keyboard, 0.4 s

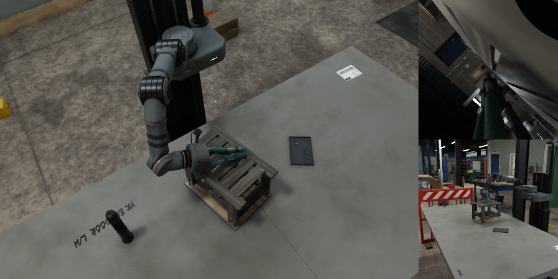R 34 1009 696, 93 26 28, -24 97 -7, 9. Base. Camera 1242, -7 80 60, 100 8 0

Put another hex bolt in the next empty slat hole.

> a1 f2 x1
